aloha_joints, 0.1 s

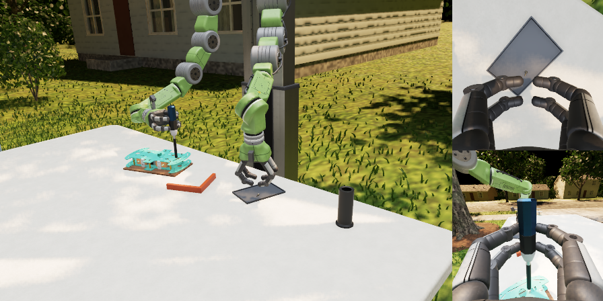R joints -1 6 23 43 125 -105 14, 502 62 194, 4 100 2, 100 -4 0, 21, tips 18 -18 145, 18 19 144, -18 18 145, -18 -18 144. L joints 34 20 40 17 32 -104 -64, 474 464 56, -14 -7 -99, -45 89 0, 13, tips 18 15 131, 18 -14 130, -18 -14 131, -18 15 131. Torso joints 793. Base. Camera 1262 1208 550, -63 -70 -33, -73 68 -5
[0.586, 0.355, 0.702, 0.289, 0.553, -1.809, -1.117, 0.10, 0.018, 0.015, 0.131, 0.018, -0.014, 0.130, -0.018, -0.014, 0.131, -0.018, 0.015, 0.131, -0.019, 0.103, 0.400, 0.749, 2.184, -1.836, 0.253, 0.16, 0.018, -0.018, 0.145, 0.018, 0.019, 0.144, -0.018, 0.018, 0.145, -0.018, -0.018, 0.144, 0.793, 0.000, 0.000, 0.000]

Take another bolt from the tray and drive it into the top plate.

[0.587, 0.355, 0.702, 0.289, 0.553, -1.809, -1.117, 0.10, 0.018, 0.015, 0.131, 0.018, -0.014, 0.130, -0.018, -0.015, 0.131, -0.018, 0.015, 0.131, -0.019, 0.114, 0.389, 0.737, 2.186, -1.838, 0.242, 0.05, 0.018, 0.006, 0.133, 0.017, -0.016, 0.125, -0.019, -0.017, 0.124, -0.019, 0.018, 0.123, 0.793, 0.000, 0.000, 0.000]
